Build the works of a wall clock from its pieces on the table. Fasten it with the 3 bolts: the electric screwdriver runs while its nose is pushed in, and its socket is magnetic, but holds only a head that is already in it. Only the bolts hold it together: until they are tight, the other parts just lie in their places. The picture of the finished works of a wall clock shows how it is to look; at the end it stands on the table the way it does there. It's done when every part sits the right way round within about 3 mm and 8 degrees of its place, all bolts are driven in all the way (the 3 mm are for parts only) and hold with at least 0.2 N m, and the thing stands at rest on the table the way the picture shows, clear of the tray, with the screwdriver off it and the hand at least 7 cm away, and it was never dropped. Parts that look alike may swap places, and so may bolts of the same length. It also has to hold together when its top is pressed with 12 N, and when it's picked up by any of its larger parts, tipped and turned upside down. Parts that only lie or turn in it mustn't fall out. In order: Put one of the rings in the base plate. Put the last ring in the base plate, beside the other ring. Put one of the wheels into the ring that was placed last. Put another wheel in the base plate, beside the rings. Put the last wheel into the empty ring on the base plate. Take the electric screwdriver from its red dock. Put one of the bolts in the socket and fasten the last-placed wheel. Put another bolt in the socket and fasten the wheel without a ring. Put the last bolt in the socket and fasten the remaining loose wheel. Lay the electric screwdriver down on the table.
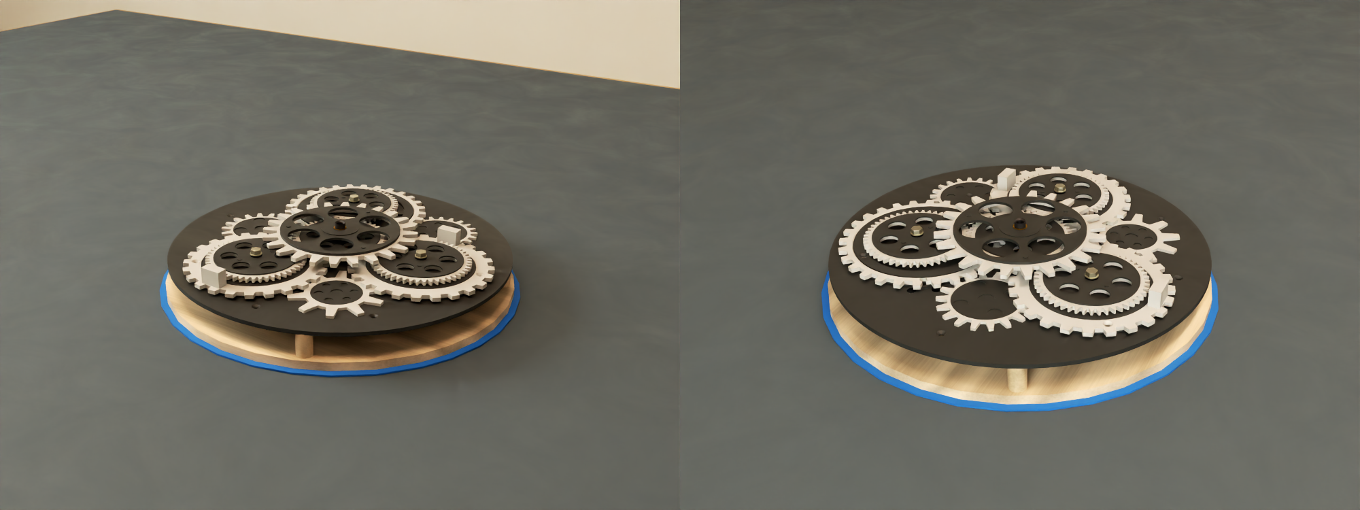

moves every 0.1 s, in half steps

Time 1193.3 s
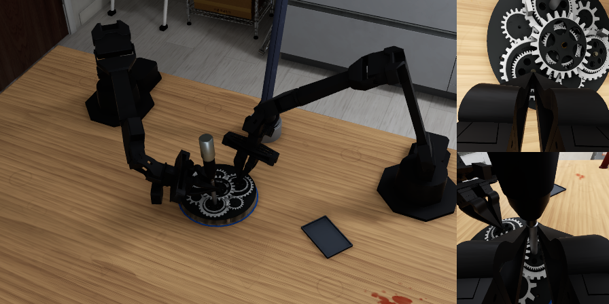C543 R494784521591540492494494400011 L512802541475594478410486540000

R499482496496486498500
R499484496496486498500
R499484496496486498500
R499484496496488498500
R500484497496488498500
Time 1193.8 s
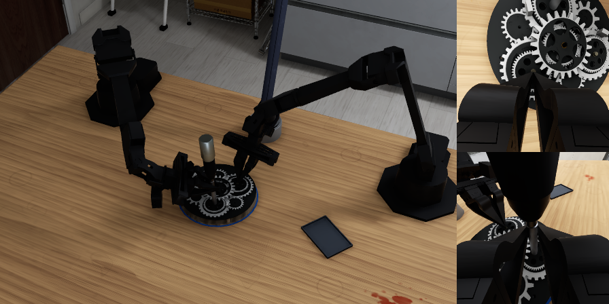C543 R494784521592539500503494400011 L512802541475594478410486540000

R500482497496488498500
R499482496496486498500
R498482497496486498500
R496482495496486498500
R496482495496486498500
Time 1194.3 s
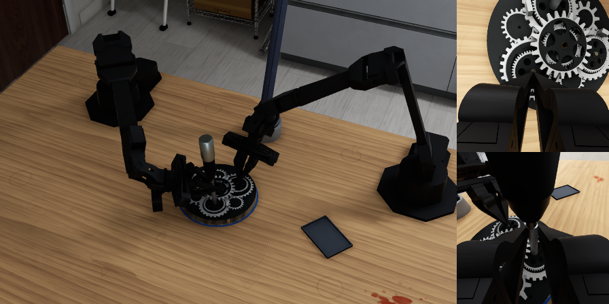C543 R495784521592539508512493401011 L512802541475594478410486540000

R496484495496486498500
R496484495496488498500
R496484495496488498500
R498484497496488498500
R498484497496488498500
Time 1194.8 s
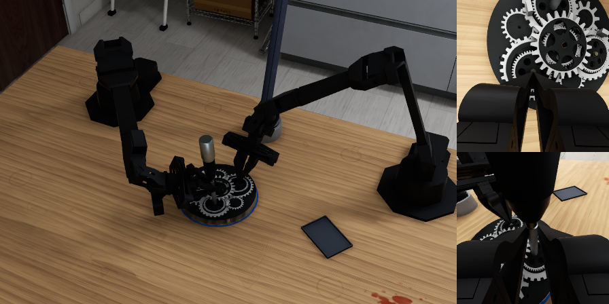C543 R495784522591539516520493402011 L512802541475594478410486540000

R498484497494486499500
R498484497494486499500
R499484498496486498500
R499484498496486498500
R498484497496486498500
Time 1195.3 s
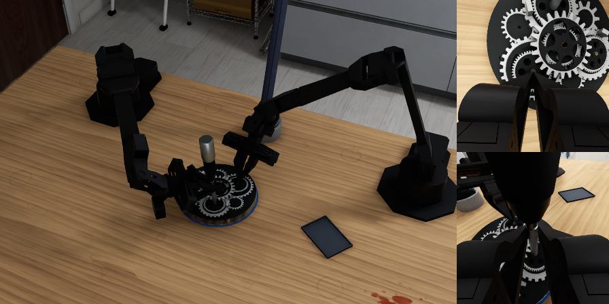C543 R495784522589539524529492405011 L512802541475594478410486540000

R498484497496486498500
R496484498494486499500
R496484498494488499500
R496484498494488499500
R498484497496488498500
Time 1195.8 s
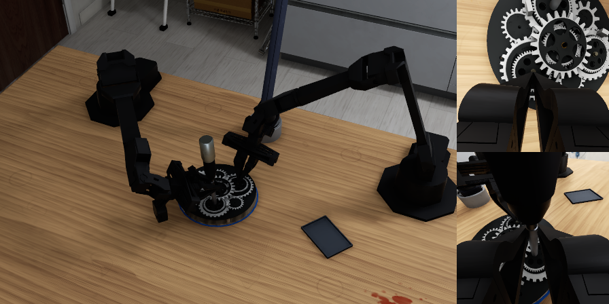C543 R495783523587539531537491407011 L512802541475594478410486540000

R498484497496486498500
R496484495496486498500
R495484497496486498500
R495484497494486499500
R493482495494488499500
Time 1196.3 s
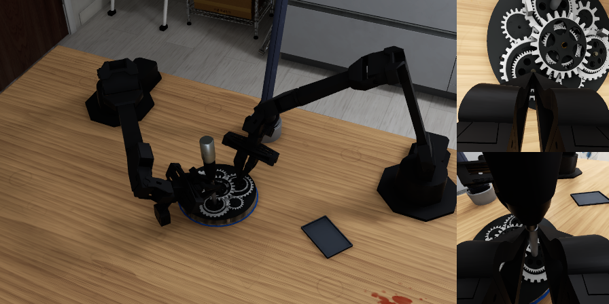C543 R495783523584539539545491411011 L512802541475594478410486540000

R493482495494488499500
R493482495496490498500
R493482495496490498500
hold
hold
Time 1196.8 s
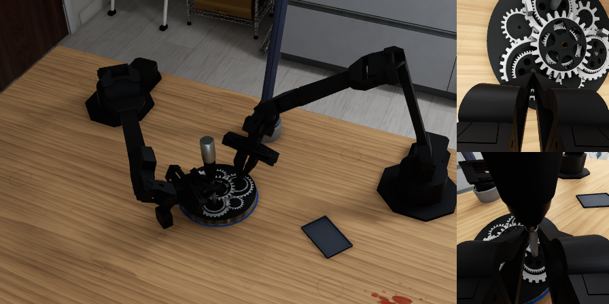C543 R495783524581539544551491415011 L512802541475594478410486540000

hold
hold
hold
hold
hold
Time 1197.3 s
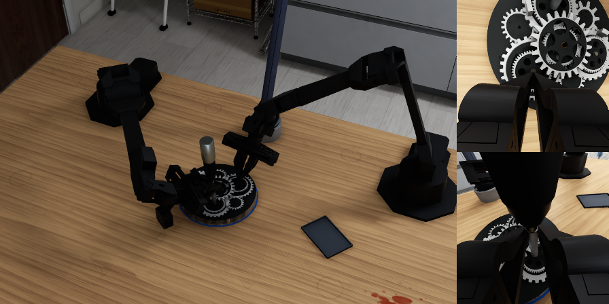C543 R496783524581539545552491415011 L512802541475594478410486540000

hold
hold
R494482492496500498519
R497478493
R499472493493502498500
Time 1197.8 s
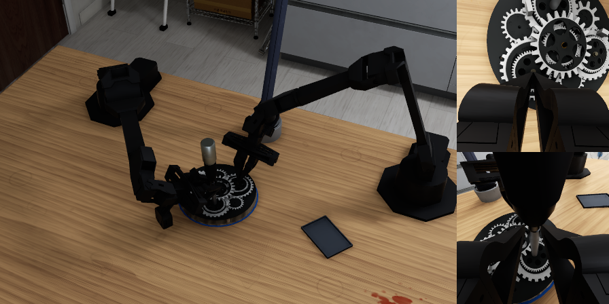C543 R495783523581539545552491415025 L512802541475594478410486540000

R506468495
R509462498492502496500
R507454499491504495500
R504448499491510495500
R501442494491524495500
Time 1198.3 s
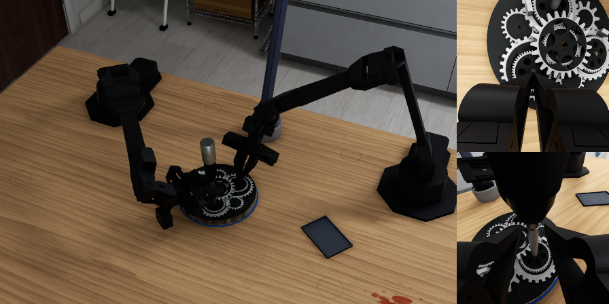C543 R496784523582539543549492413030 L512802541475594478410486540000

R497438490491540495500
R492444483491556495500
R486450483493564495500
R488456484495570497500
R490456487496570498500
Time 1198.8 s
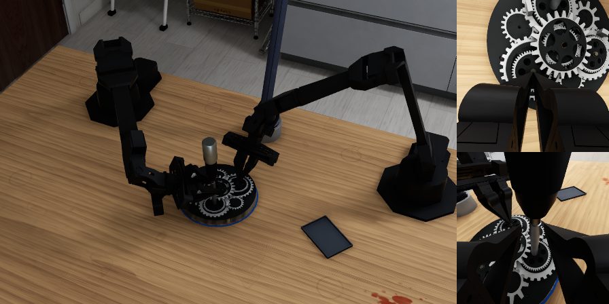C543 R494784521592538510514493401030 L512802541475594478410486540000

R491458489497570500500
R493458491499570498500
R492460493499570498500
R492460496499572498500
R490462497500570500500
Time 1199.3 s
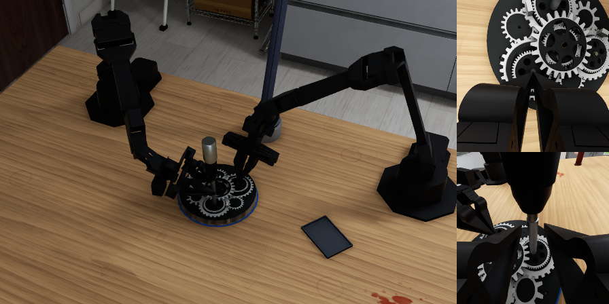C543 R493784520586540469467497406030 L512802541475594478410486540000

R490462500502566499500
R491464502502556499500
R493464503500542497500
R495464504498526497500
hold
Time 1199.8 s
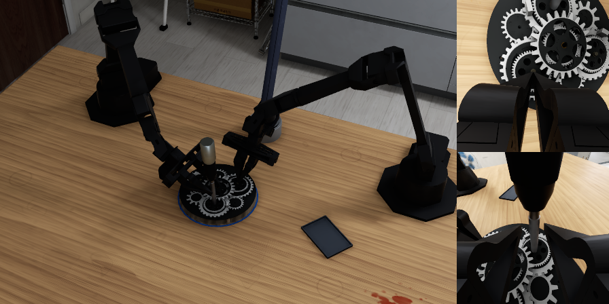C543 R491786520572544446440500420030 L512802541475594478410486540000

hold
hold
hold
hold
hold
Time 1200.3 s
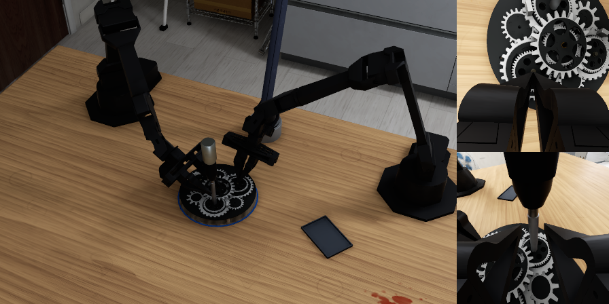C543 R491786520571544445439501421030 L512802541475594478410486540000

hold
hold
hold
hold
hold
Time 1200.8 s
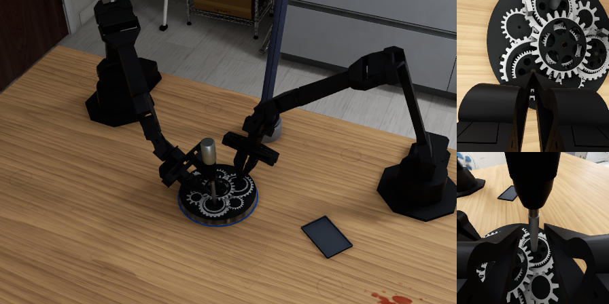C543 R491786520571544445439501421030 L512802541475594478410486540000

hold
hold
hold
hold
hold
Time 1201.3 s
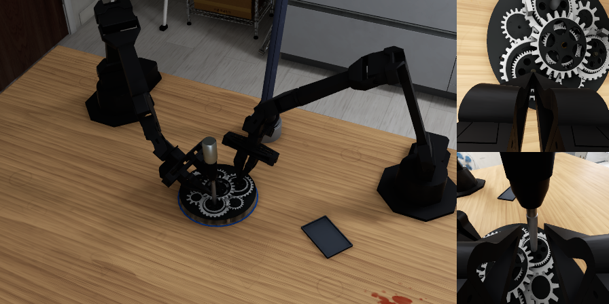C543 R491786520571544445439501421030 L512802541475594478410486540000

hold
hold
hold
hold
hold
